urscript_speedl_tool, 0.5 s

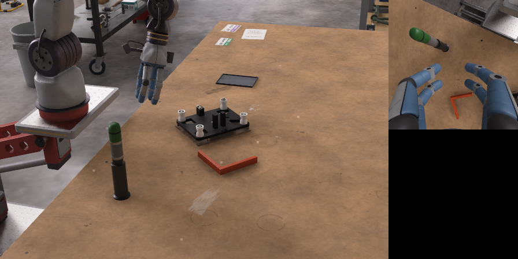R -158 683 1510, -23 93 -27, -22 23 95, 46, tips 19 -31 147, 18 31 147, -18 31 147, -18 -30 146. Base. Camera 928, -2 46 89, 100 4 0

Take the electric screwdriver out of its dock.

speedl(in_tool([0.121, -0.132, 0.021, -0.41, -0.39, 0.40]), a=5)
rq_move(162)
set_thumb([0.000, 0.000, 0.000])
set_index([0.000, 0.000, 0.000])
set_middle([0.000, 0.000, 0.000])
set_ring([0.000, 0.000, 0.000])
set_base([0.000, 0.000, 0.000])
